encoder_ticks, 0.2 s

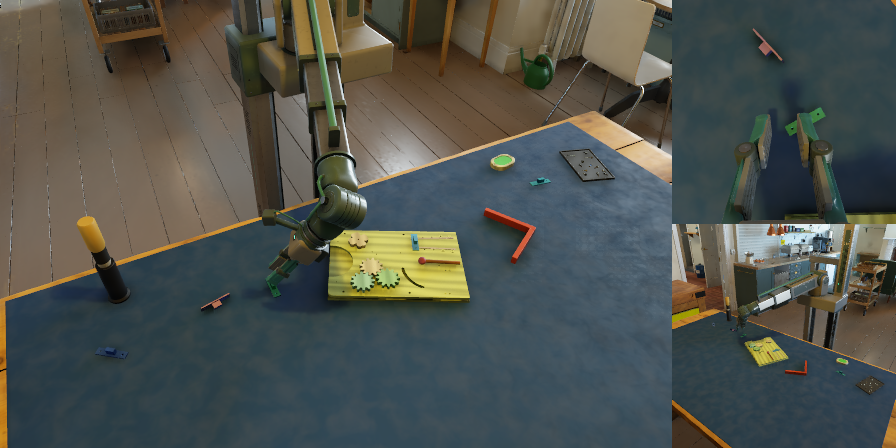R joints 19 77 125 112 -37 -85 -75, 626 -344 87, -29 -54 -79, -88 47 0, 25. Torso joints 693. Base. Camera 1321 -543 872, -66 32 -67, 44 90 0
2265,2925,125,112,1626,1080,1191,25,693,0,0,2048

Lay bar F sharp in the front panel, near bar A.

2259,2922,117,104,1621,1102,1164,28,693,0,0,2048
